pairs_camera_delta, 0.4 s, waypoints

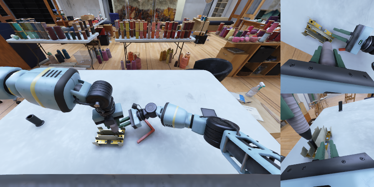R -120 185 564, -91 41 7, -26 -68 68, 16. L -130 150 451, 0 70 71, 95 -23 23, 36. Base. Head 0 45. Camera 603, 0 -71 -71

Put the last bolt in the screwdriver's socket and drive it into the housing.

R: position x=+1 y=+2 z=+2 rotation rx=+0.0 ry=+0.0 rz=-0.1 grip=+1 | L: position x=+1 y=-10 z=-12 rotation rx=-0.3 ry=+0.1 rz=-0.1 grip=-36 | base forward=+0 left=+0 turn_left=+0.0 | head pan=-0.1 tilt=+0.0
